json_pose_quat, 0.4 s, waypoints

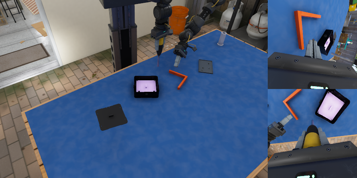R 436 64 248, 0 0 -100, 34 -94 0, 36. L 431 200 74, 55 -55 -63, 19 -64 74, 2. Base. Camera 1324 -397 873, -68 23 -70, 33 94 -2
{"right": {"position": [0.436, 0.064, 0.248], "rotation": [0.000, -0.985, -0.172, 0.000], "gripper": 0.036}, "left": {"position": [0.431, 0.200, 0.074], "rotation": [0.368, 0.878, 0.206, 0.227], "gripper": 0.002}, "base": [0.000, 0.000, 0.000]}

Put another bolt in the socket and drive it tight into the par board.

{"right": {"position": [0.436, 0.064, 0.249], "rotation": [-0.002, -0.985, -0.173, -0.004], "gripper": 0.000}, "left": {"position": [0.433, 0.148, 0.078], "rotation": [0.350, 0.856, -0.030, 0.379], "gripper": 0.000}, "base": [0.000, 0.000, -0.001]}
